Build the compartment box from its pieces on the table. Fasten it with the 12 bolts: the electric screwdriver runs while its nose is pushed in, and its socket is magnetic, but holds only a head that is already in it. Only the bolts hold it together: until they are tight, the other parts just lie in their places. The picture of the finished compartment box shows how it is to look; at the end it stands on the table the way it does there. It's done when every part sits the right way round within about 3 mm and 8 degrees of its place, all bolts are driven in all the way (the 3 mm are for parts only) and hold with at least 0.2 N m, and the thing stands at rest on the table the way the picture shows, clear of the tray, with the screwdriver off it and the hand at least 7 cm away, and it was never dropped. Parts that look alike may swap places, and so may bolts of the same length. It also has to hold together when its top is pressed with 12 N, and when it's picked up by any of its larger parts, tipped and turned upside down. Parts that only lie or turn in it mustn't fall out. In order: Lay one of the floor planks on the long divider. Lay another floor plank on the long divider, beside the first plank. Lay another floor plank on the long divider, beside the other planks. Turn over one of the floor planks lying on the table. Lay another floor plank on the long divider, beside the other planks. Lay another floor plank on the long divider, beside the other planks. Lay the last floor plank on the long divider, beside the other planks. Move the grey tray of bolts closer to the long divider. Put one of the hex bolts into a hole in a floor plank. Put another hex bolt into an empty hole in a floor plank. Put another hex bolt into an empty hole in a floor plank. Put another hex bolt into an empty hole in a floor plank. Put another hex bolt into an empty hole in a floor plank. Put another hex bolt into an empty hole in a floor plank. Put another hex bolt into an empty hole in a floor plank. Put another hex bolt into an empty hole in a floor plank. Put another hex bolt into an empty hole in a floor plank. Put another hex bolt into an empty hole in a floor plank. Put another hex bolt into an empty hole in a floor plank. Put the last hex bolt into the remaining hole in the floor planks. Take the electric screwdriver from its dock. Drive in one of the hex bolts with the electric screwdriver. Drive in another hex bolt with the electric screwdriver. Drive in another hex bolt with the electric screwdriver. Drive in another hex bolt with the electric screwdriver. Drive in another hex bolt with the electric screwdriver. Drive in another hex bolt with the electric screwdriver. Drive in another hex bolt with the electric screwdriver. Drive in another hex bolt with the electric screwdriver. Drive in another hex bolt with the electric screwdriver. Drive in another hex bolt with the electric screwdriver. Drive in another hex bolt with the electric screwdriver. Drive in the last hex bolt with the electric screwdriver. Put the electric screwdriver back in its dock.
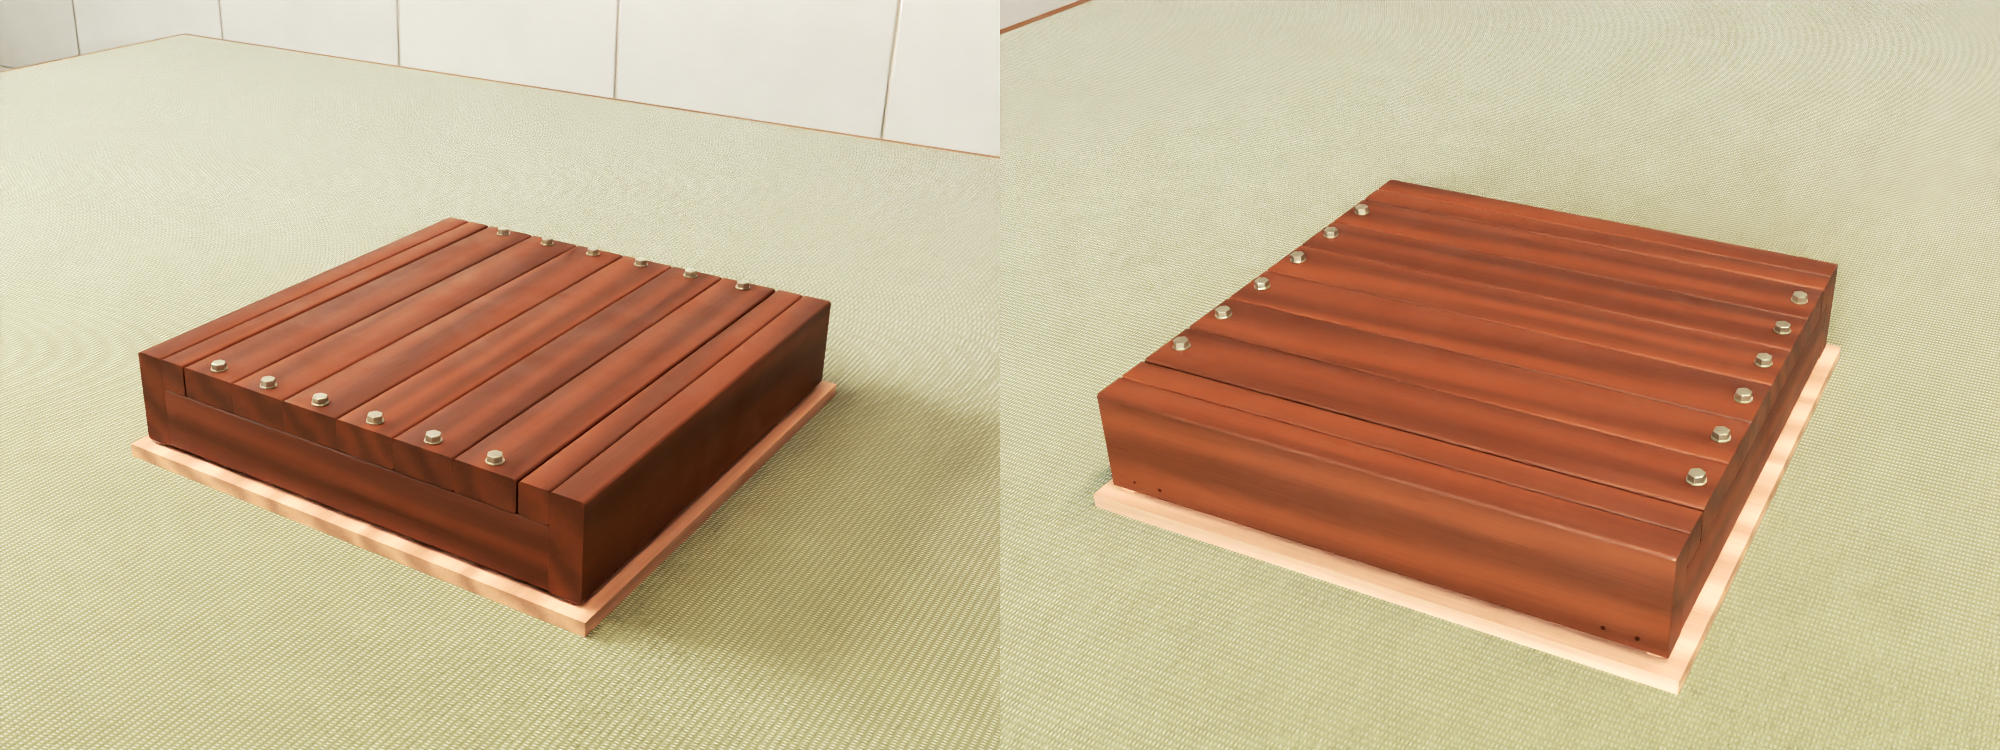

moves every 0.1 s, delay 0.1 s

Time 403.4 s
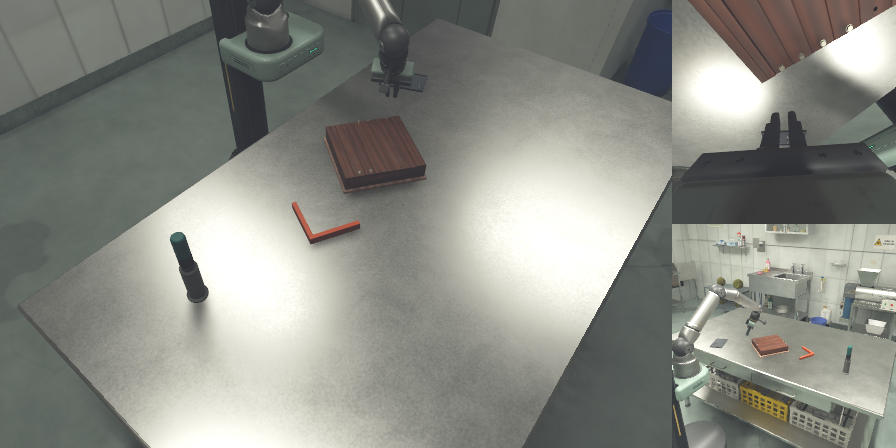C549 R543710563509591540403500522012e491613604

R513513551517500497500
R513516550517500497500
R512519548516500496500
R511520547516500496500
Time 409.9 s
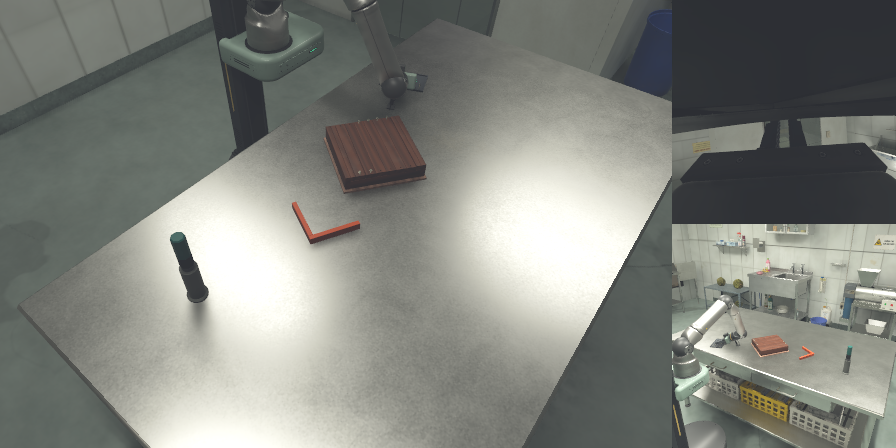C549 R557731621522540589403499524012e502632594

hold
hold
hold
R500501500500500500497
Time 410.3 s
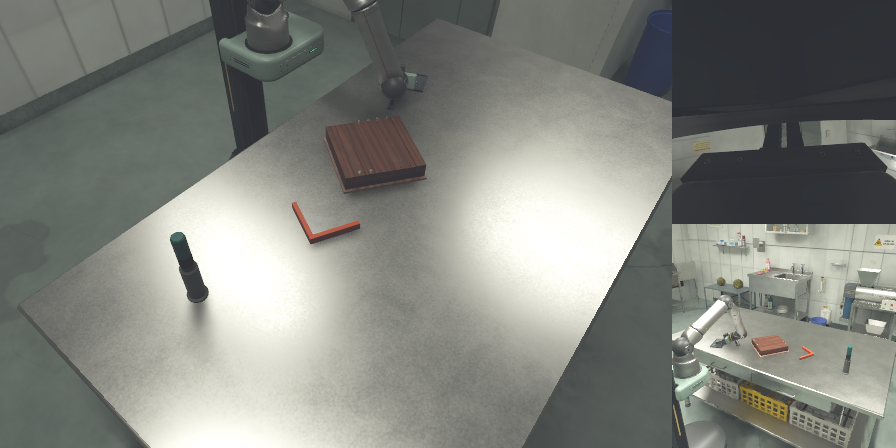C549 R557731621522539589403500524007e502632594

hold
hold
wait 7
R500500499499501501500
R499494495498501501500
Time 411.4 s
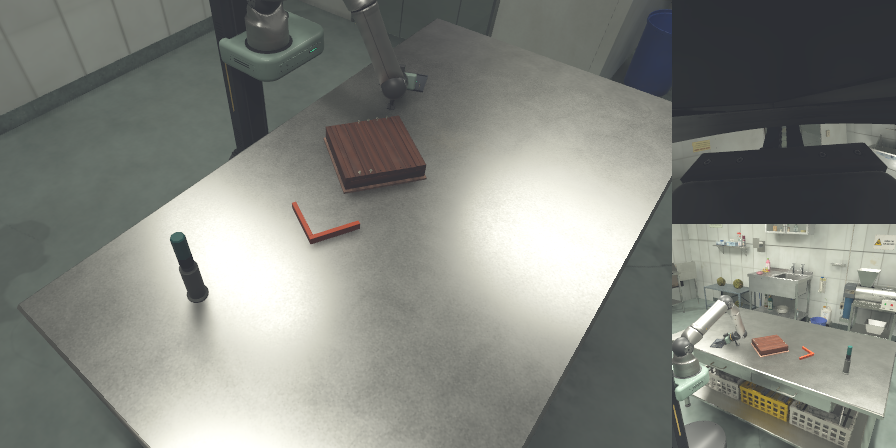C549 R557731621523539589403499525006e502632594

R498485490496500501500
R495482476492499502500
R492483462487499503500
R490485453484500504500
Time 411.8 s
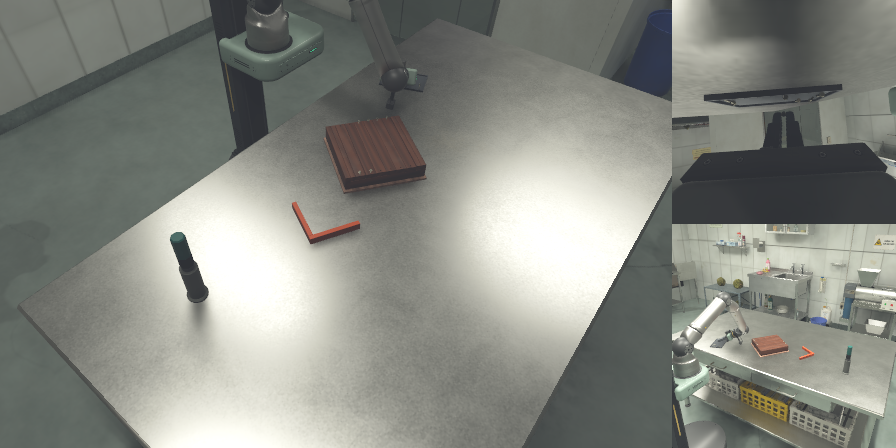C549 R556725613521548585403499525006e499627596

R490485452483500505500
R491485452483500505500
R491484453484500504500
R491485452484500504500
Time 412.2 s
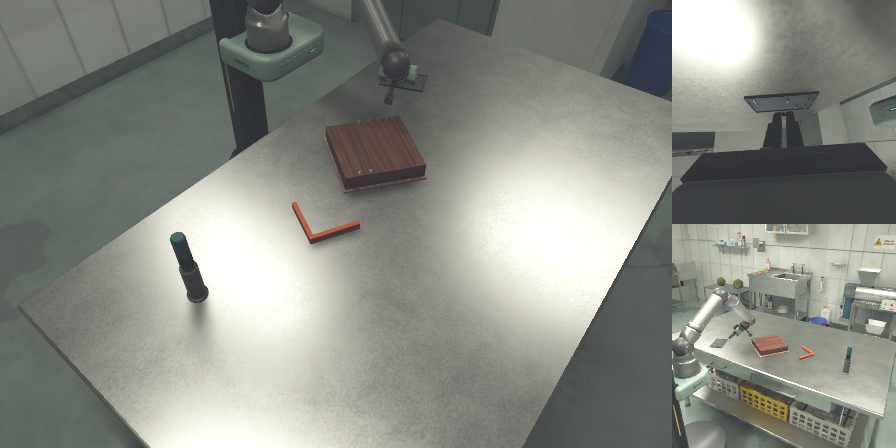C549 R551717589517571568403499525006e494617600

R490487450483500504500
R489490449483499505500
R489491448483499505500
R490494447483500505500
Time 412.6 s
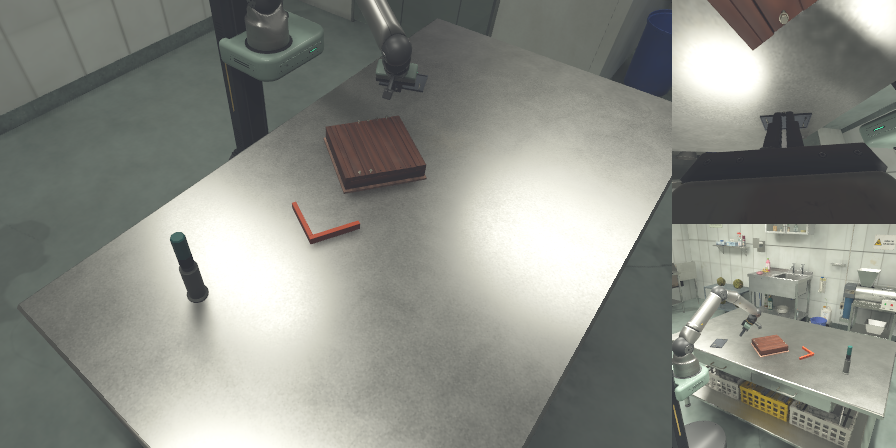C549 R546712566511587548403499525006e493616601

R490497447483500504500
R489500447483500504500
R488502446483500504500
R489502446483500505500
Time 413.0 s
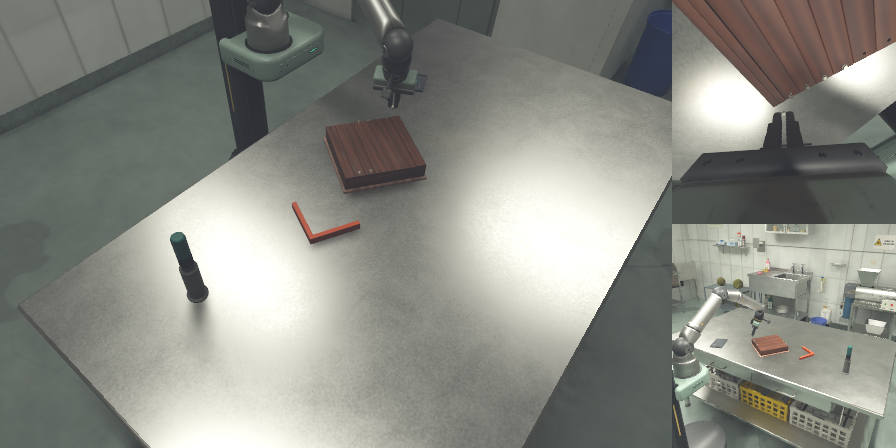C549 R542711546506596527403499525006e494617600

R489502446483500505500
R490502446483500504500
R489501446484500504500
R489501447484500504500
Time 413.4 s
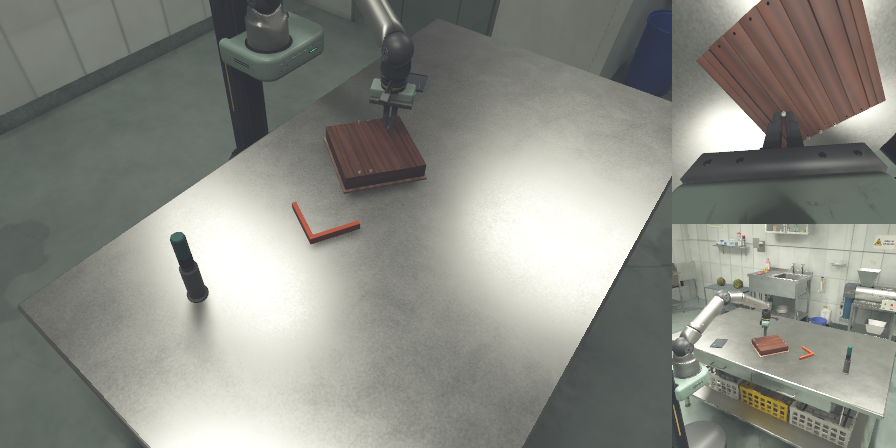C549 R536711519498600499403498525006e496625595

R490502447483499504500
R490502448483499504500
R491503452485500504500
R494509468490500503500
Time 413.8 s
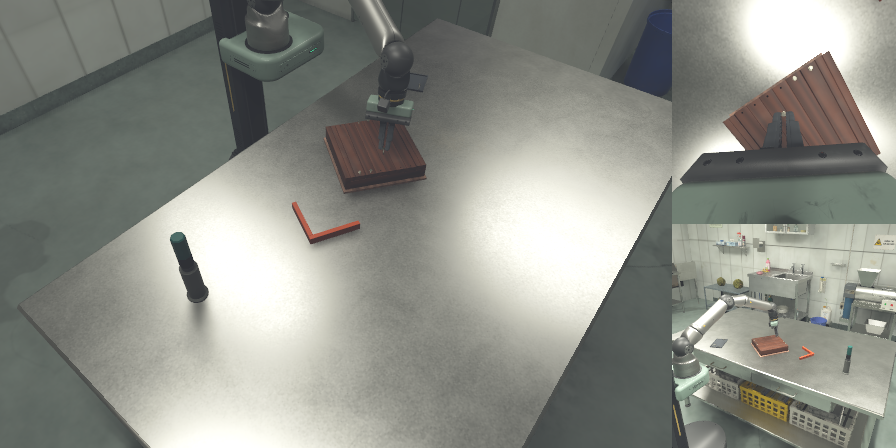C549 R532711499493597478403499525006e498631591

R497515486495500501500
R499511496
R500504499499500500500
R500502500
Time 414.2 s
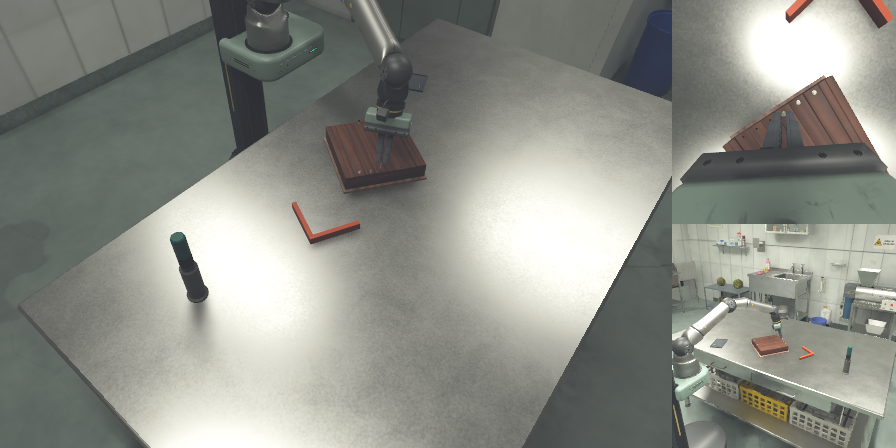C549 R531715492491595472403499525006e499636588

hold
hold
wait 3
R500502500
R500503500
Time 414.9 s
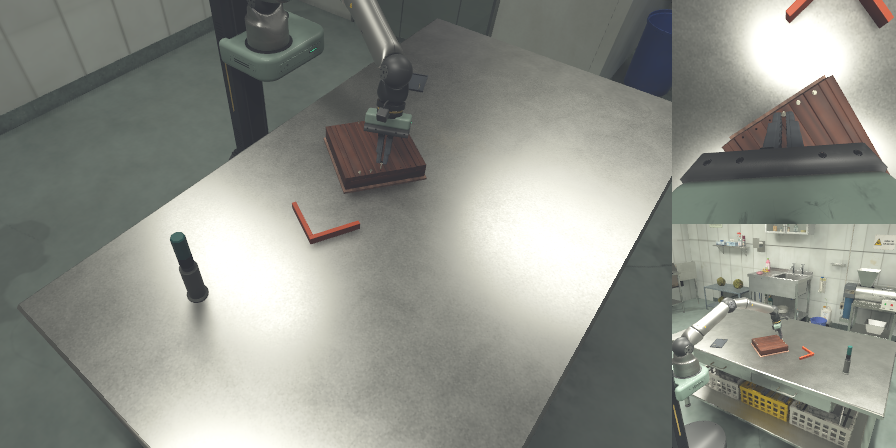C549 R531716492491595471403498525006e499636589

R500504500
R500504500
R500503500
R500502500
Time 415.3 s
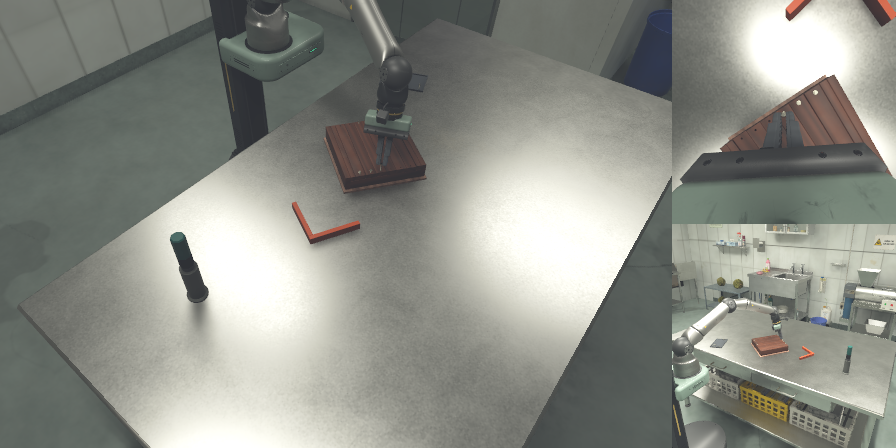C549 R531717492491595471403498525006e500637588

hold
hold
hold
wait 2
R500502500
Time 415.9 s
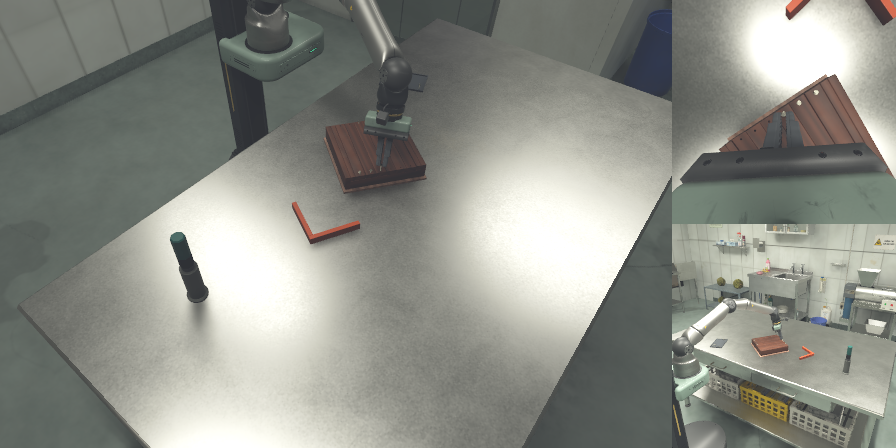C549 R531718492491595471403498525006e500637588

R500506500
R500507500
R500505500
hold
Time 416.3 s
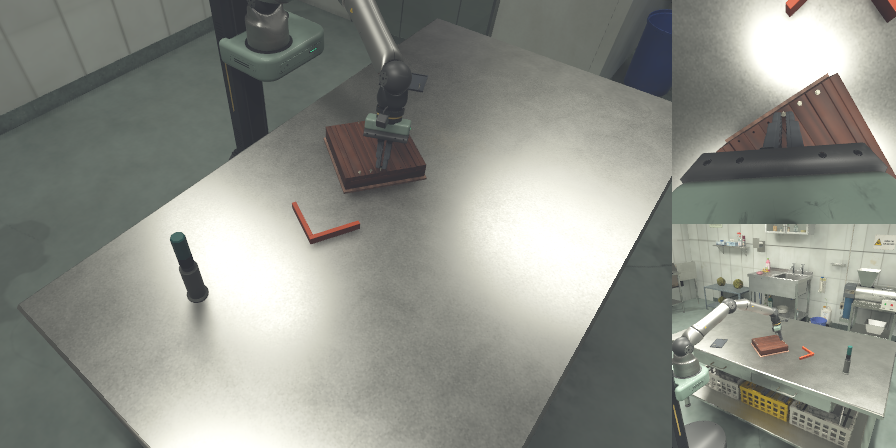C549 R531720492491595471403498525006e500638588

hold
R500500500500500500505
hold
hold
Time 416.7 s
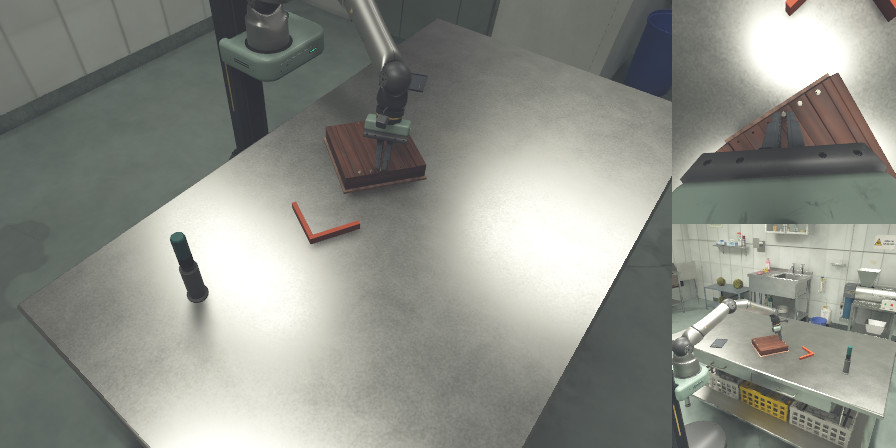C549 R531720493491595471403498525011e500638588

hold
hold
hold
hold
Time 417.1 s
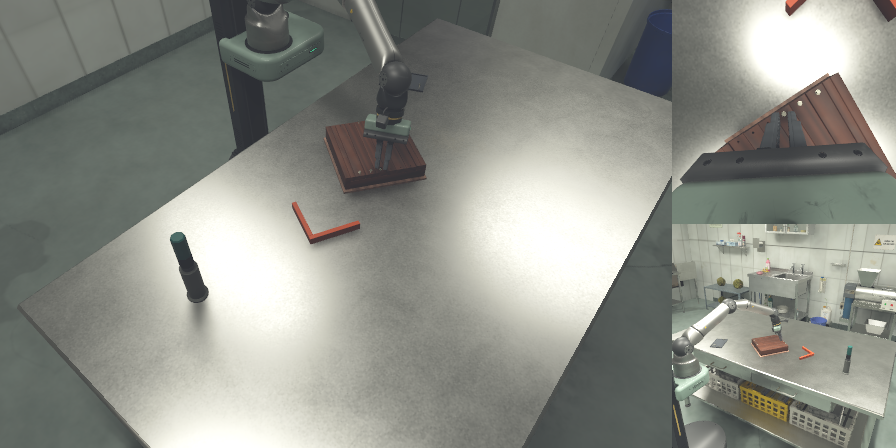C549 R531720493491595471403498525011e500638588

hold
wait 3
R501495502501500500500
R501488506502500499500
R503488519506501498500
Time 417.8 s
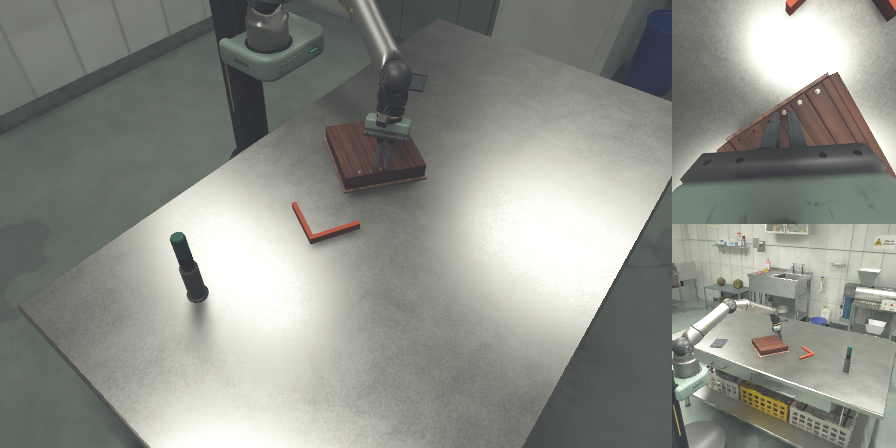C549 R531719493491596472403498525011e500638588

R507494537511501496500
R510500549515501494500
R509501553517501494500
R509502553517501495500
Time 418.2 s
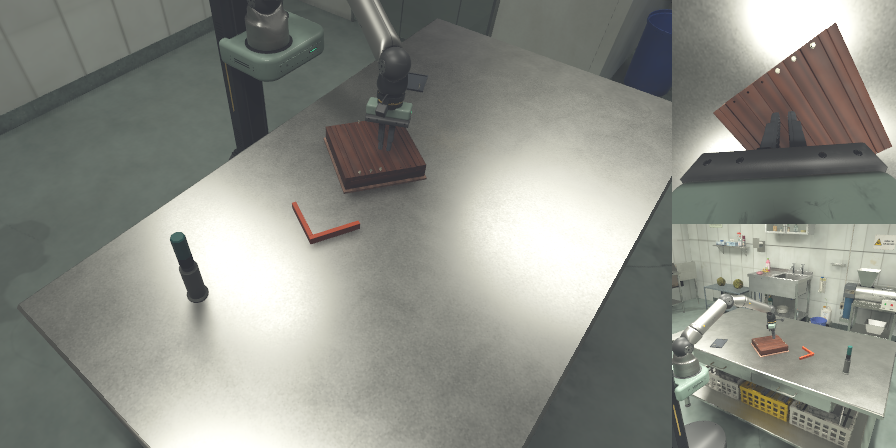C549 R534717510498599489404501527011e498629592

R510501554517501494500
R510501554518501494500e495487508
R509501554518501494500
R509501554518501495500
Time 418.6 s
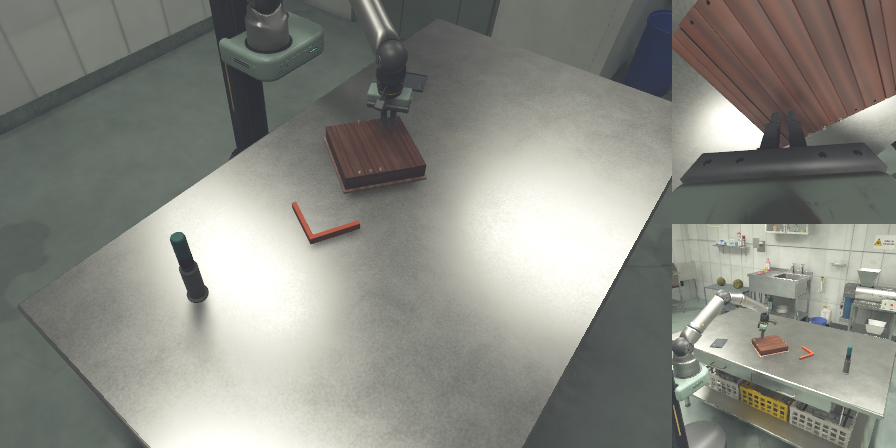C549 R538717533506599515404502528011e495622596

R508500554518501495500
R509501553518502494500
R510502553518502494500
R509504552518501495500
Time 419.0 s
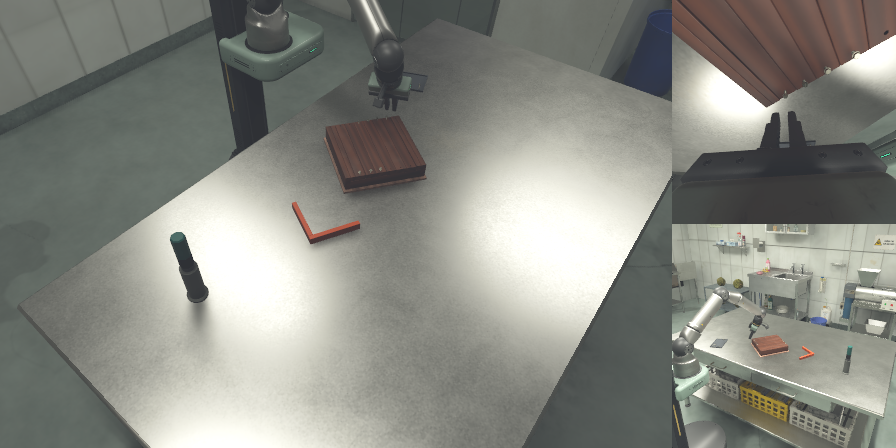C549 R542717557515591539405502531011e492617598

R509507552518501495500
R509509551518501495500
R509511551518501495500
R508513549517501495500
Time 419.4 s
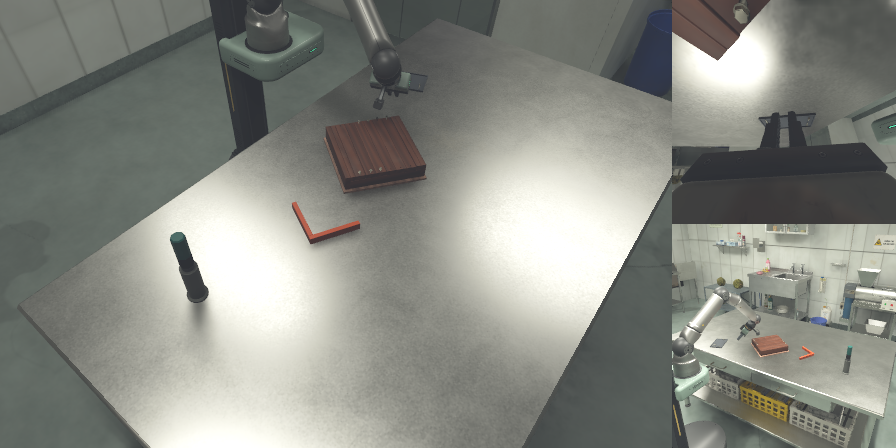C549 R546721580522576562406501533011e491617598

R507513545517501495500
R507512537514501496500
R505510528510500497500
R503505518506500498500
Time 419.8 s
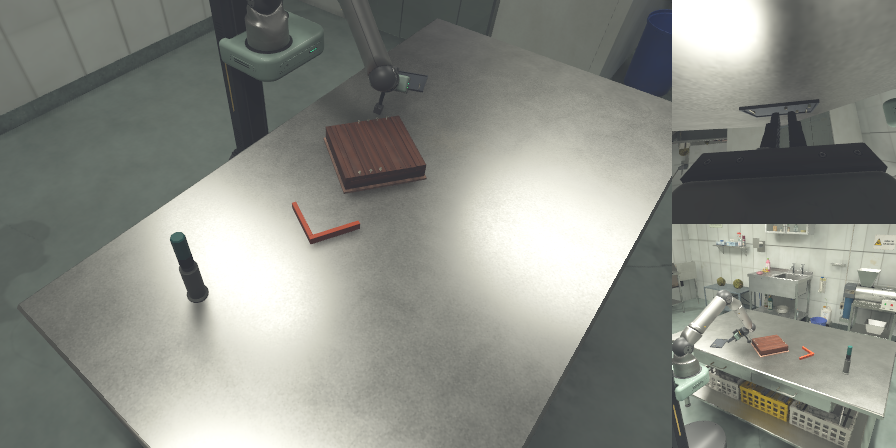C549 R550726599528558576406499534011e492622594

R501502507503500499500
R500500501
hold
hold
hold
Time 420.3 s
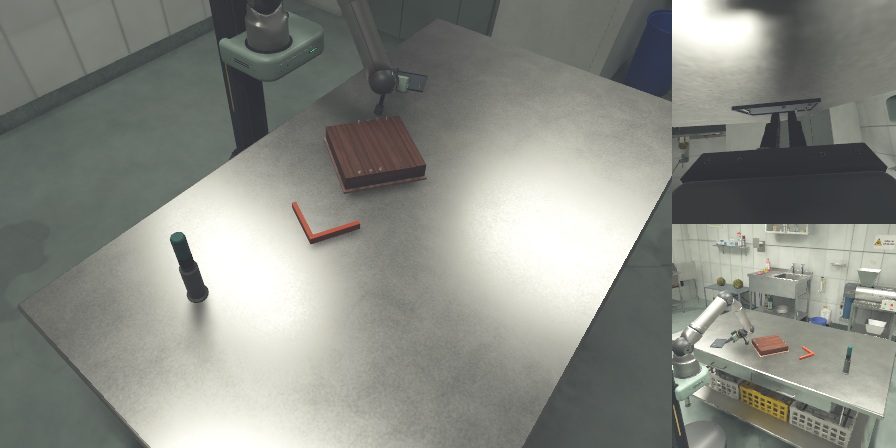C549 R550727602528555579406499534011e493624593

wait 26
R501501503502500499500
R505502514508500497500
R508504522512500496500
R507505519510500497500
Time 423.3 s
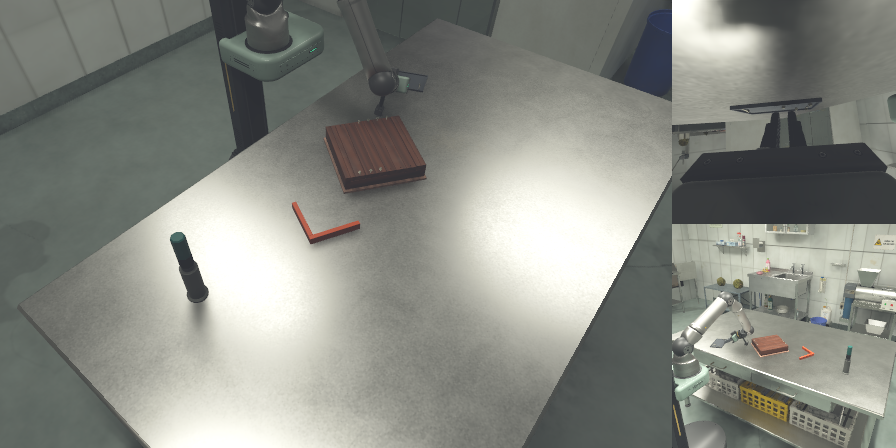C549 R551728604529550582406499534011e493626591

R505506513506500498500
R503508508503500498500
R501508504
R500504501
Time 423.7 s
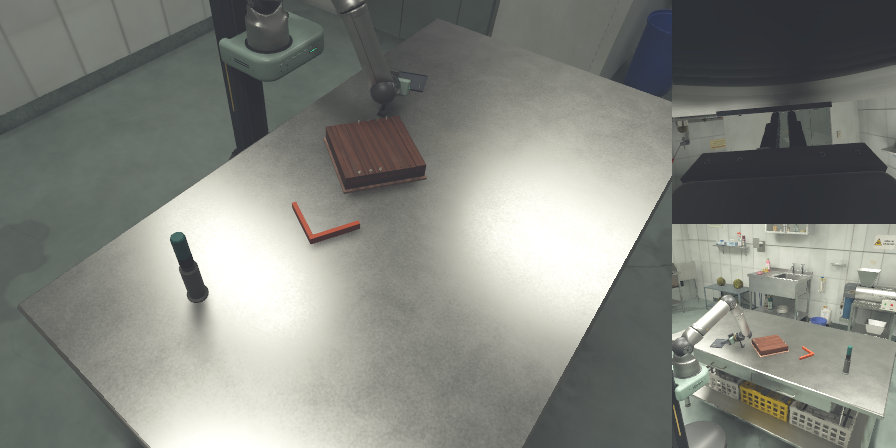C549 R554731611531540586406500534011e495632588

hold
hold
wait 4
R500502500500500501496
hold
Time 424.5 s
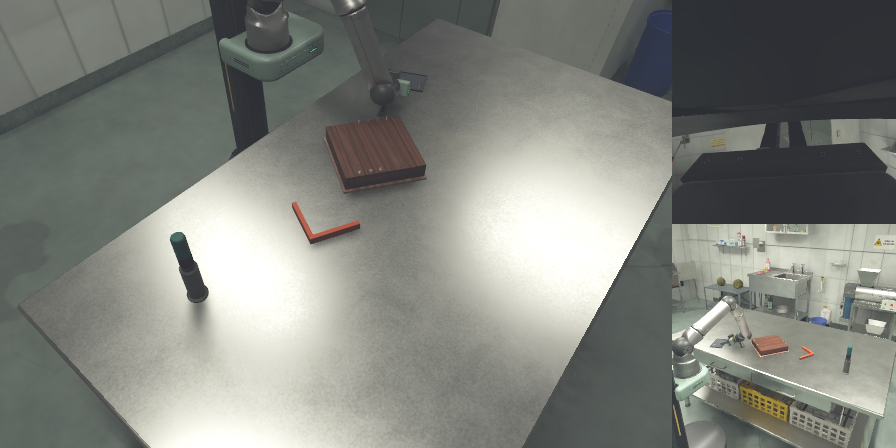C549 R554731611531539587406500534011e495632588

hold
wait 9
R500501500499500500500
R498495497497500500500
R495488492494500500500
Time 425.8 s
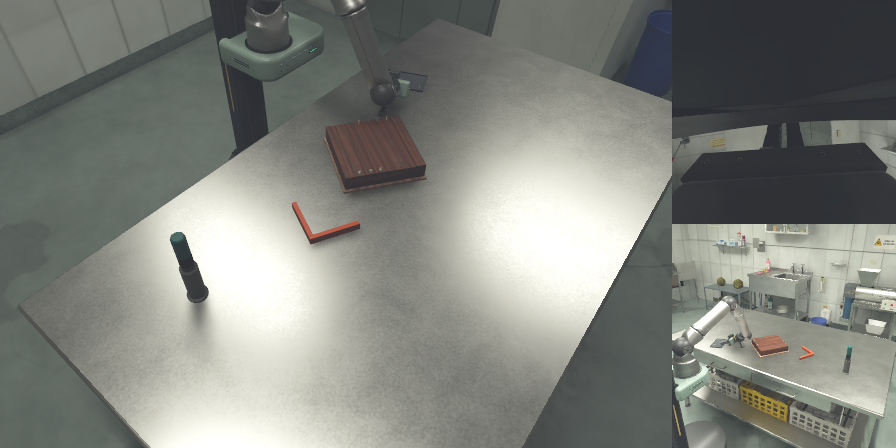C549 R553731611531540586406499534007e495632588

R486487480486498500500
R476491466478496500500
R471492459474495500500
R470492457472495501500
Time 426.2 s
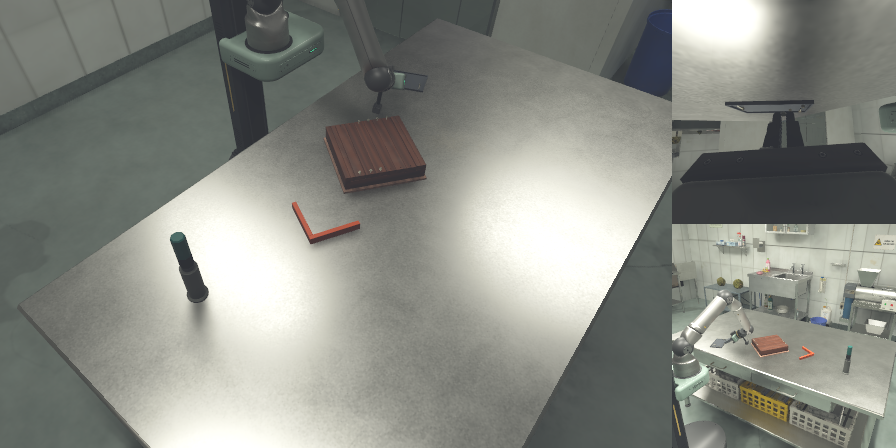C549 R546726600528560575405508529007e491621593

R469492456471494502500
R469492455472493502500
R469491455472493503500
R469490456472492504500
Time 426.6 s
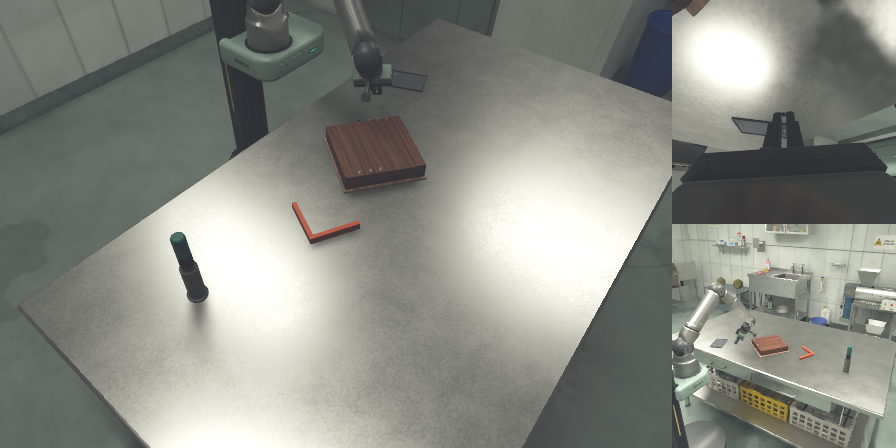C549 R530722578520589541402516513007e482605606

R468490455473492505500
R469490454473492506500
R469489454473491507500
R469488455473491508500
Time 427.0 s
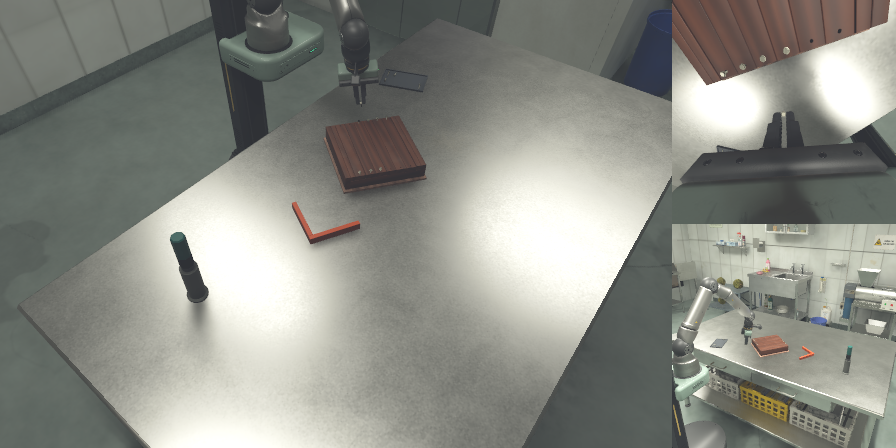C549 R518718560511599509401511497007e478600612

R470488456474492508500
R472489459476492508500
R480498471483494507500
R491509486491497504500
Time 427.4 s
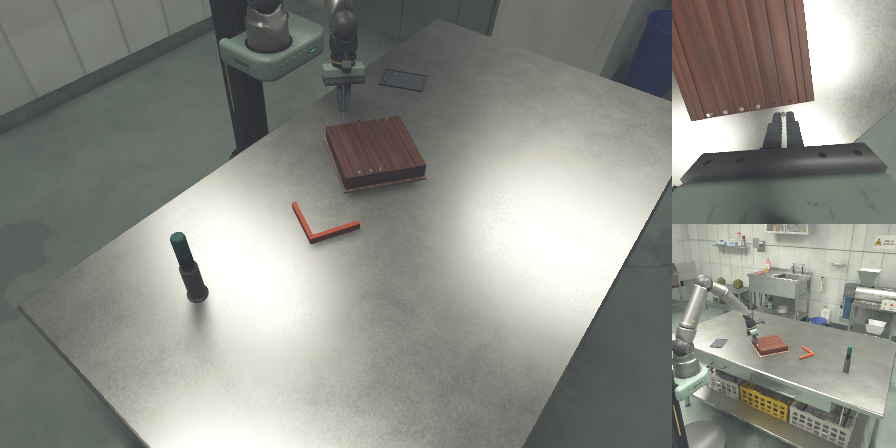C549 R506713542501597474401496483007e477596619

R498511495
hold
hold
hold
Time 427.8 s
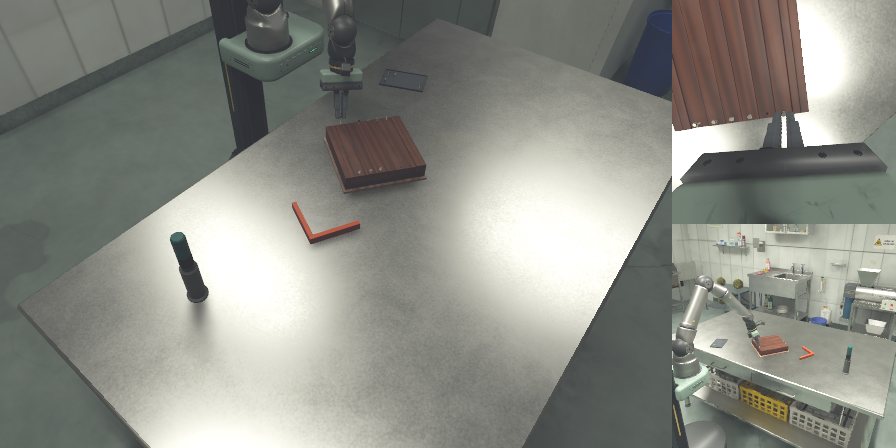C549 R505716540499595469402493482007e480598619

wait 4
R499502499
R499504498
R499505499
R500504500
